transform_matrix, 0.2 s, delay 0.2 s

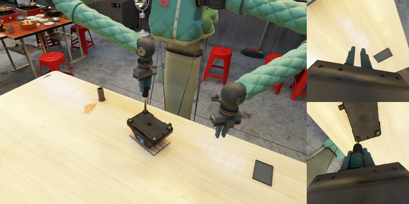R 581 95 257, 1 0 -100, 95 -32 1, 32. L 617 496 181, 0 0 -100, -63 78 0, 18. Camera 1282 541 797, -70 -40 -60, -50 86 2
right matrix: 0.322 0.947 0.006 0.581 0.947 -0.322 -0.004 0.095 -0.002 0.007 -1.000 0.257; gripper: 0.032
left matrix: -0.776 -0.630 0.003 0.617 -0.630 0.776 -0.003 0.496 0.000 -0.004 -1.000 0.181; gripper: 0.018

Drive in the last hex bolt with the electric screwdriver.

right matrix: 0.322 0.947 0.005 0.582 0.947 -0.322 -0.001 0.095 0.000 0.005 -1.000 0.252; gripper: 0.000
left matrix: -0.777 -0.630 0.003 0.616 -0.630 0.777 -0.003 0.496 0.000 -0.004 -1.000 0.181
